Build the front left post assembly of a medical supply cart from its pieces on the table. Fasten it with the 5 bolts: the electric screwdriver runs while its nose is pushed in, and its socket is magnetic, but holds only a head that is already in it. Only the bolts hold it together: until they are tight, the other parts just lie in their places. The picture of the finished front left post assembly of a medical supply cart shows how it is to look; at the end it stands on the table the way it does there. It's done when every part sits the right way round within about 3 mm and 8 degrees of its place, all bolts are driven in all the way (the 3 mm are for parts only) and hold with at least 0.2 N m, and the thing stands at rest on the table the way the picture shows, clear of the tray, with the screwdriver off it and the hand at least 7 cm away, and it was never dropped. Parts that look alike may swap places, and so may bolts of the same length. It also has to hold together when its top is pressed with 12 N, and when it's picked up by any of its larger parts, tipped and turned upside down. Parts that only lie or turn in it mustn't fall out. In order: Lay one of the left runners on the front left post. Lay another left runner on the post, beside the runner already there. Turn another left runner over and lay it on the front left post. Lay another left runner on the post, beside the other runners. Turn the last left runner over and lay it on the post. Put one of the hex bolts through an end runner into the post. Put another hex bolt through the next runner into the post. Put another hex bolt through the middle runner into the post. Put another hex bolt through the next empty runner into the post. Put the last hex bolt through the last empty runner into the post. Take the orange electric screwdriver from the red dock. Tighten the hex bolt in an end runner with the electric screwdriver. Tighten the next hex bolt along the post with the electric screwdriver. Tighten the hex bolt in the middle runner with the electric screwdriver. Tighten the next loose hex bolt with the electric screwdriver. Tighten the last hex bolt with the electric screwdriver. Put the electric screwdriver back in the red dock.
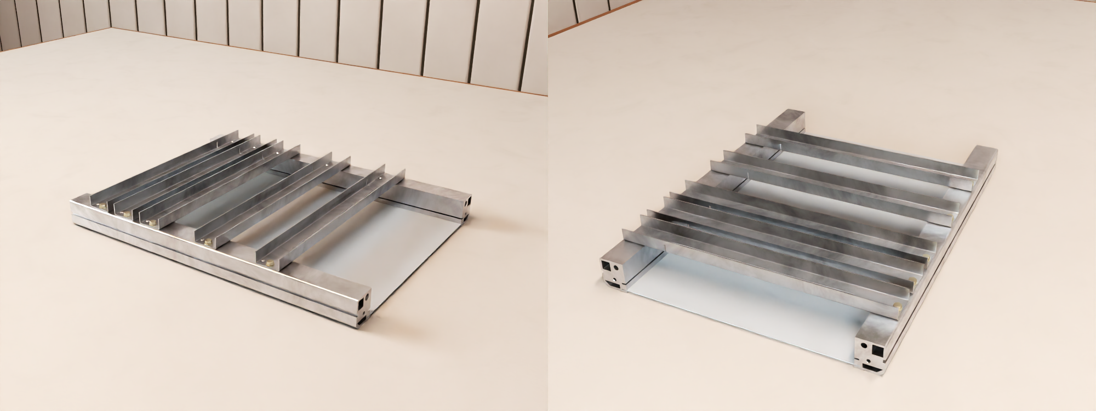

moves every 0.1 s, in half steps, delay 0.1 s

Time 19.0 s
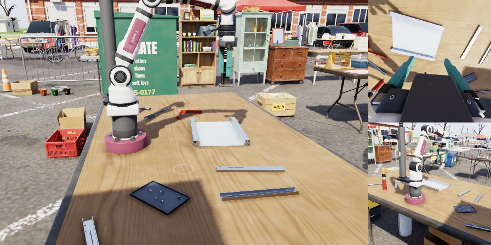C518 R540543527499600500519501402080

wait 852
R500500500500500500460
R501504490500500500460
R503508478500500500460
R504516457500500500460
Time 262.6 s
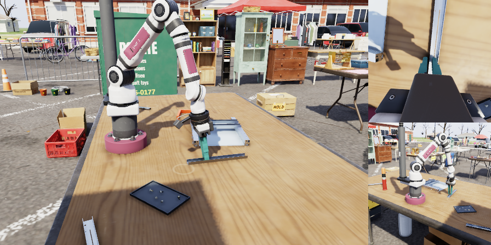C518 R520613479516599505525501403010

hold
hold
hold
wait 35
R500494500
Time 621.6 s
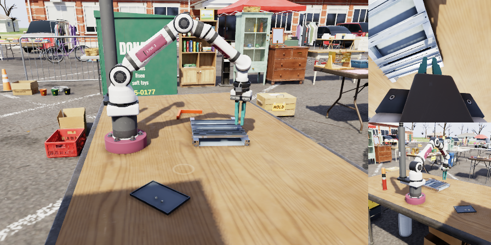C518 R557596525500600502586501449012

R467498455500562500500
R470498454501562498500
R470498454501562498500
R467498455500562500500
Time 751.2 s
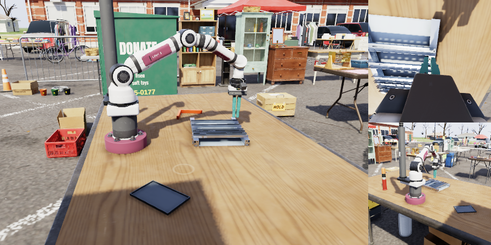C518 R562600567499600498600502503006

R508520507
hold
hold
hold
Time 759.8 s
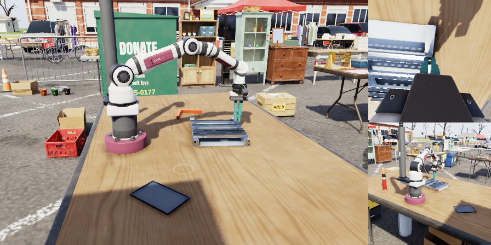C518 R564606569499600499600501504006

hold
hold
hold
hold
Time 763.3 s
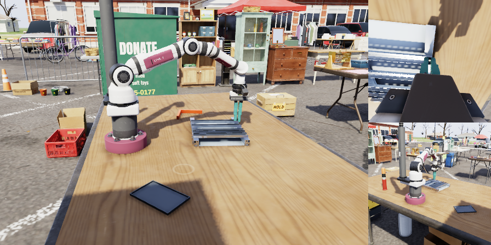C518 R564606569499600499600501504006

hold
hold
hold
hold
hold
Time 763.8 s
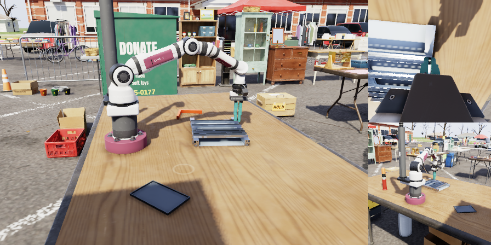C518 R564606569499600499600501504006

hold
hold
hold
hold
hold
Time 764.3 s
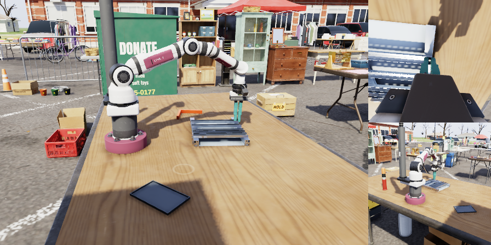C518 R564606569499600499600501504006

hold
hold
hold
hold
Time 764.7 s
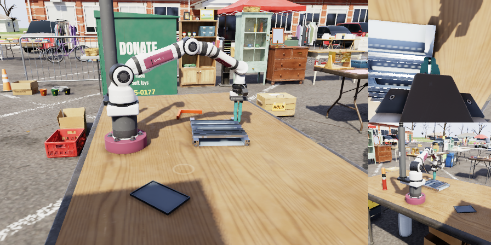C518 R564606569499600499600501504006

hold
hold
hold
hold
hold
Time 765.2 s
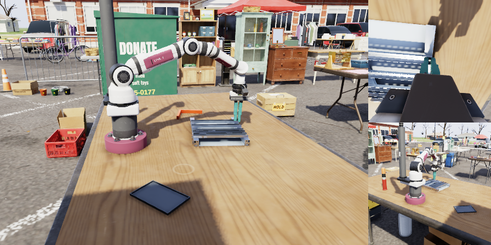C518 R564606569499600499600501504006

hold
hold
R502500501500500500515
R502500501500500500506
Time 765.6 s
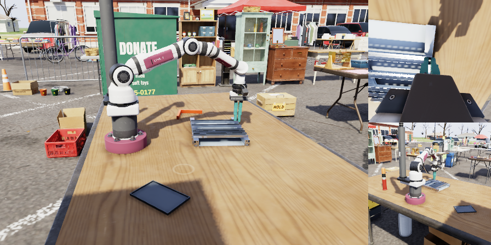C518 R564606569499600499600501504010

hold
hold
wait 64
R500498500
R500494500
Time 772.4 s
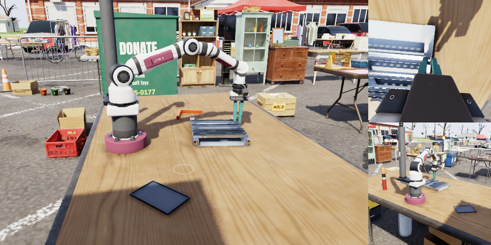C518 R564606569499600499600501504012

R498488499
R498478499
R495468502500498500500
R485460507503492499500
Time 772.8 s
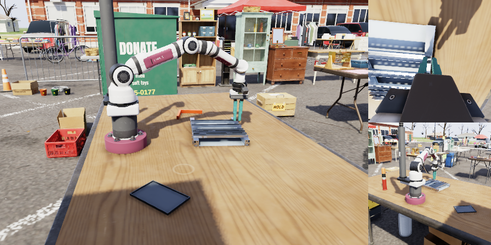C518 R564603569499600499600501504012

R468456514504484499500
R445454523506474502500
R426456530506468502540
R414458536508462503540
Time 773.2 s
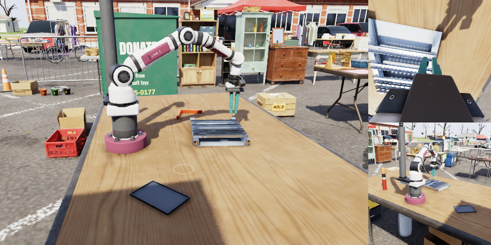C518 R553592573499600503598500521012

R407462538509456505540
R400466539508454507540
R398468539508456507527
R400468539508456507500
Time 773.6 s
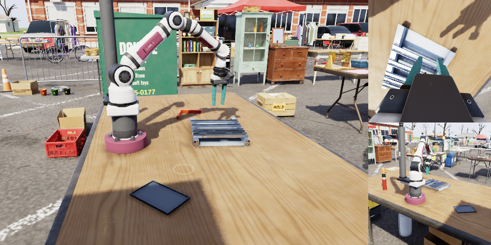C518 R533585581495600508587500550057

R403468541509456510500
R403470541507454511500
R403474543507454511500
R403474543507456511500
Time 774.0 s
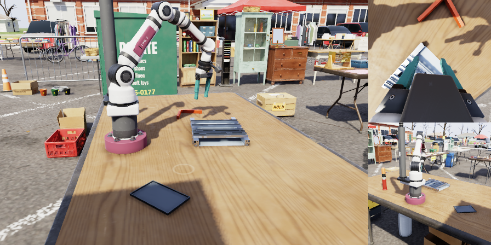C518 R516579588488599510569501572058

R403474543507454511500
R399472541507454511500
R399474541504454512500
R401476542504454512500
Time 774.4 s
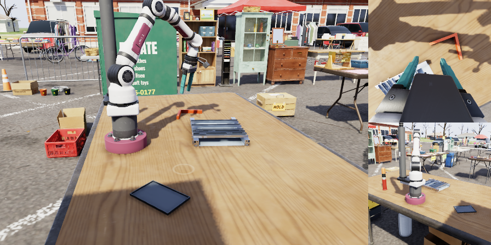C518 R495574597479597509542500591058

R403480541504454514500
R402482540504454514500
R400484539502454513500
R396486543502454513500
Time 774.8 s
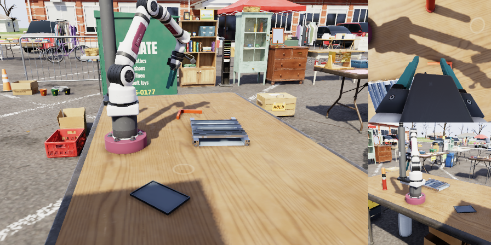C518 R472569606469595501506501600058

R396488544500454513500
R396490543500456513500
R398492539500458513500
R405496531498464512500
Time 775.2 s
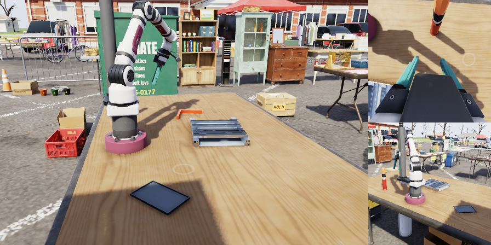C518 R453567614464593490477501597058

R417500520499472508500
R430502506500482506500
R442502495501490504500
R453502488
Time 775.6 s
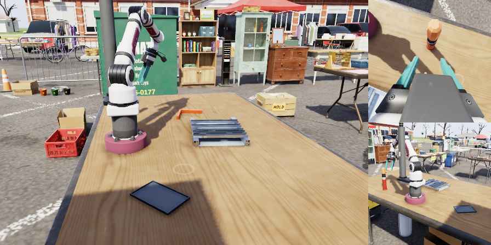C518 R437567617462591482460501592058

R462502487
R474502491
R485500495
R492500497
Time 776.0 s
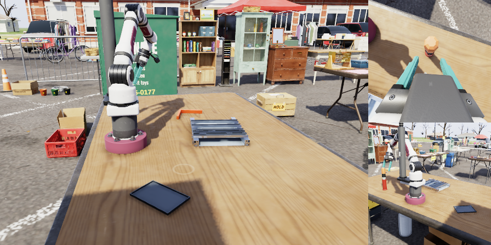C518 R430567614462591482459501591058

hold
hold
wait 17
R498500499
R496504499
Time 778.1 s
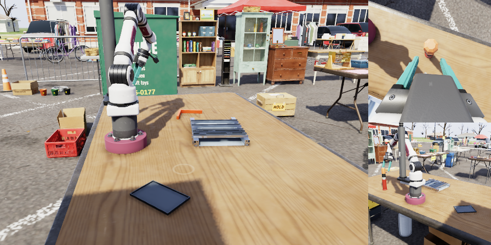C518 R429567614462591482459501591058

R492510497
R486514493
R480518491
R478518490500498500500
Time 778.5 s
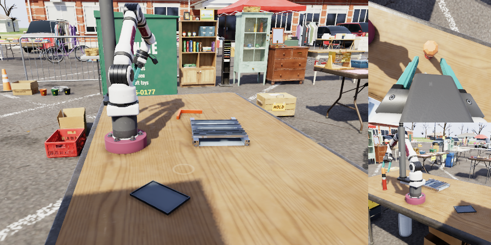C518 R427570613462591482459501591058

R478518490
R480518491
R484514492
R487510495
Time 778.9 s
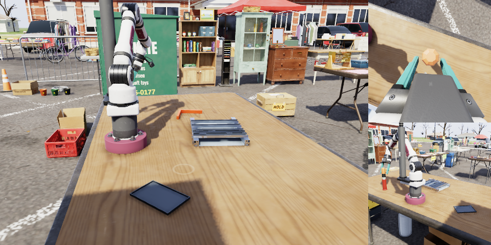C518 R423574611462591482459501591058

R492506497
R496504499
hold
hold
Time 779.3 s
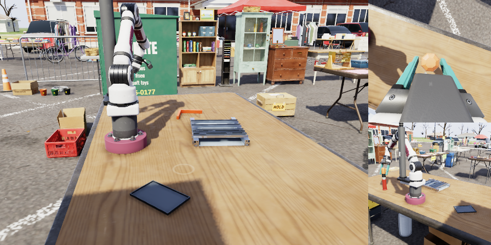C518 R421575611462591482458501591058

R502500501500500500460
R500500500500500500460
R500500500500500500460
R500498500500500500460
R500498500500500500460
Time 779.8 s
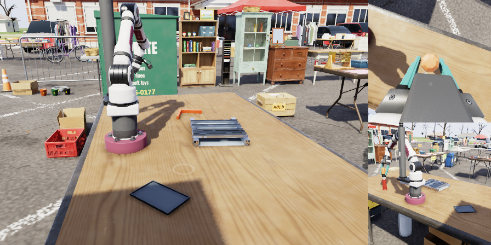C518 R421575611462591482458501591034

hold
hold
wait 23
R500492500
R500480500
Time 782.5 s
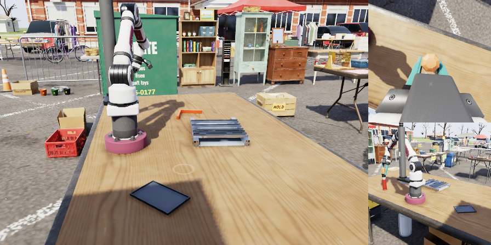C518 R421575611462591482458501591034

R500464500
R501446503
R500428500
R500416500
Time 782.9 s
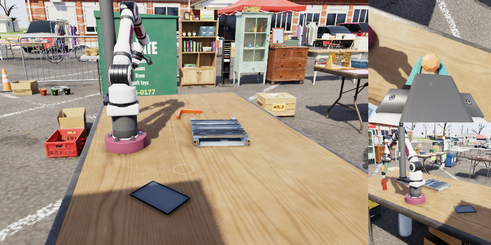C518 R421566611462591482459501591034

R498410499
R500412500
R506424496499502502500
R517438489499506502500
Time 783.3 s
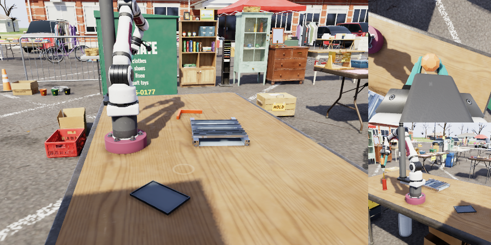C518 R421548611462591482459501591034

R539456480500512500500
R559474470500516500500
R578490459498522499500
R591498451498526499500
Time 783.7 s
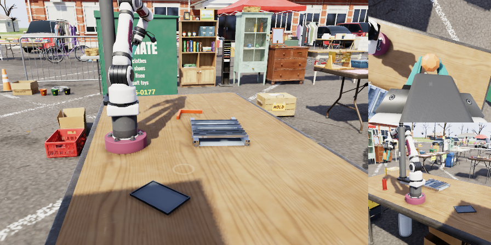C518 R431540606460590487468500595034

R597502451498528499500
R601504452498528499500
R603506459499526497500
R605506464499526497500
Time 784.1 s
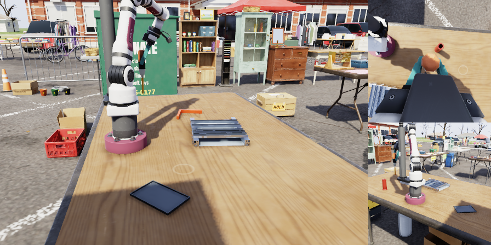C518 R454541595457590496491500600034

R605508464499528497500
R605508460499528497500
R600508454499528497500
R599508452498528499500
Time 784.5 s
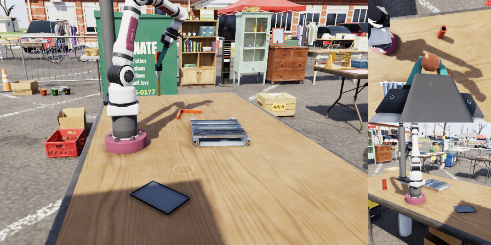C518 R473542588457590504509500600034

R595510444498528499500
R591510438498528499500
R587510433499528497500
R583512431499526497500
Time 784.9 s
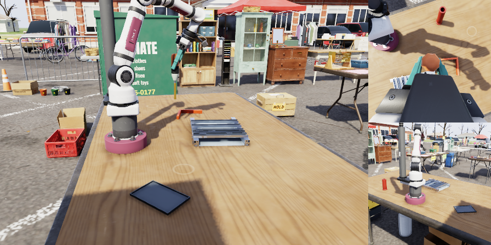C518 R493544576458590513529500596034

R582514427498528499500
R584514423498528499500
R581514424498528499500
R579514430498528499500
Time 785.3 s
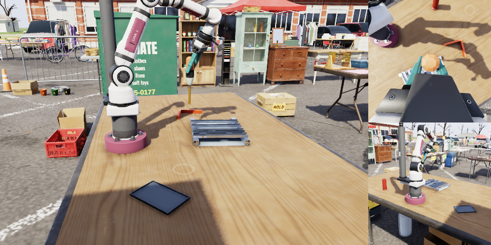C518 R510546561462590521548500588034

R582514433498528499500
R584516436499528497500
R585520436499528497500
R587520439498528499500
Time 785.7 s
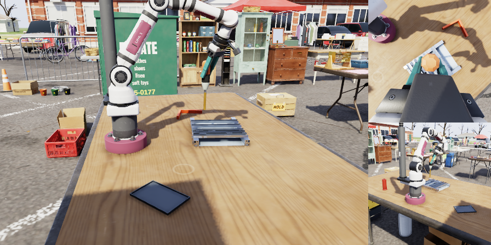C518 R527549547467590528565500576034

R588520441498528499500
R589520444499528497500
R594522443499528497500
R593526445499528497500
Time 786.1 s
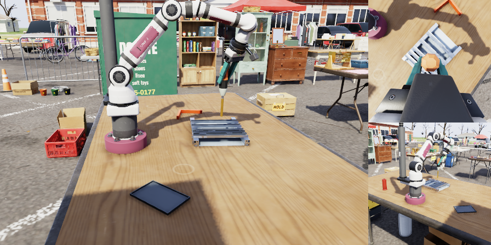C518 R546553535473590533579501562034

R585530449501526498500
R575532454501522498500
R556532466501516498500
R535530478499512497500
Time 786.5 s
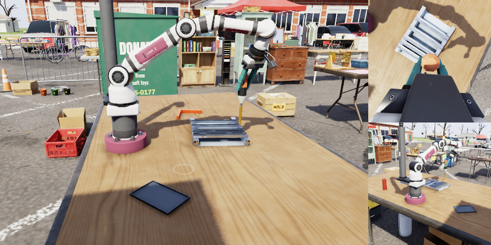C518 R562559525479590537588501548034

R518524489
R508516496
R503508499
hold
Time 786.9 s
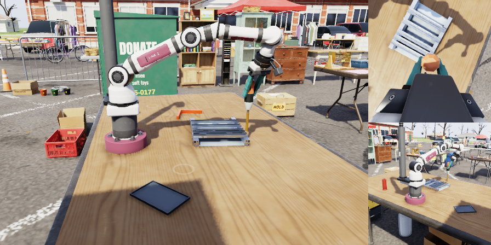C518 R566564523481591538590500544034

hold
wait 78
R500502500
R500506500
R500510500
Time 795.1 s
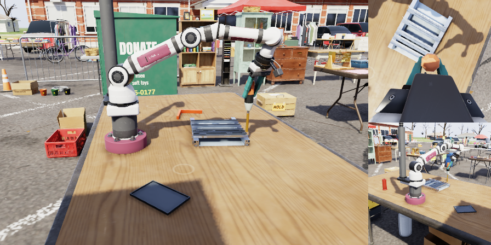C518 R566565523481591538590500544034

R500510500
R498508499
R498506499
R500504500
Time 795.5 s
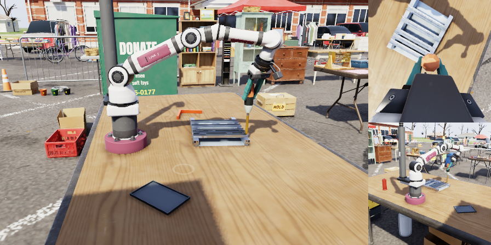C518 R565567523481591538590500544034

R500502500
R500502500
R500502500
R500502500
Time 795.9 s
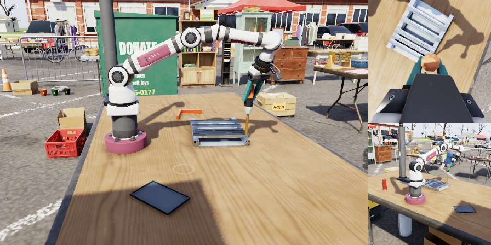C518 R565568523481591538590500544034

R501500498
hold
R501498498
R501498498500500500500
